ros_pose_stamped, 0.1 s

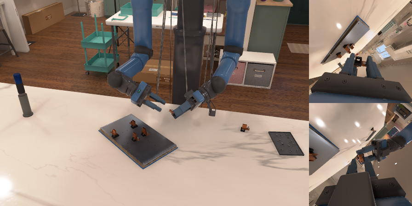R 400 -43 134, 12 91 -39, -76 33 56, 26. L 420 28 117, 65 -67 -35, 64 23 74, 36. Camera 1369 166 747, -83 -20 -52, -24 97 0
right_pose: {position: {x: 0.3999, y: -0.0428, z: 0.1338}, orientation: {x: -0.321, y: 0.768, z: 0.480, w: 0.276}}
right_gripper: {position: 0.0256}
left_pose: {position: {x: 0.4202, y: 0.0279, z: 0.1172}, orientation: {x: 0.620, y: 0.540, z: 0.029, w: 0.569}}
left_gripper: {position: 0.0364}

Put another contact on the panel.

right_pose: {position: {x: 0.4002, y: -0.0397, z: 0.1325}, orientation: {x: -0.321, y: 0.768, z: 0.480, w: 0.276}}
left_pose: {position: {x: 0.4202, y: 0.0278, z: 0.1173}, orientation: {x: 0.620, y: 0.540, z: 0.029, w: 0.569}}
left_gripper: {position: 0.0000}
